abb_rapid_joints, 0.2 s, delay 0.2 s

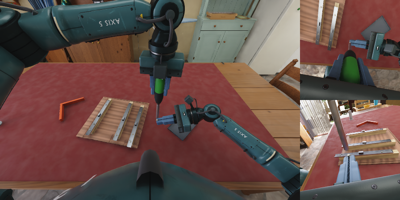R joints 22 40 -39 104 -69 55 -71, 401 -41 114, 1 96 -28, 100 0 0, 2. L joints 105 10 -85 93 -75 96 75, 400 -30 287, 1 0 -100, -16 -99 0, 30. Torso joints 363. Base. Head 0 45. Camera 111 0 533, 71 0 -71, 0 -100 0
T_ROB_R: MoveAbsJ [22.2,39.7,-38.5,104.0,-69.1,55.4,-71.1], vmax, fine, tool0;
T_ROB_R: g_MoveTo 1.8;
T_ROB_L: MoveAbsJ [104.7,10.0,-85.4,92.5,-75.5,96.2,75.0], vmax, fine, tool0;
T_ROB_L: g_MoveTo 30.0;
Set_torso [362.7];
Set_base [0.0,0.0,0.0];
Set_head [0.0,44.9];

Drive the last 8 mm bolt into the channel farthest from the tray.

T_ROB_R: g_MoveTo 0.1;
T_ROB_L: MoveAbsJ [103.6,10.3,-86.3,93.6,-76.6,95.0,75.4], vmax, fine, tool0;
T_ROB_L: g_MoveTo 0.2;
Set_head [0.2,44.9];
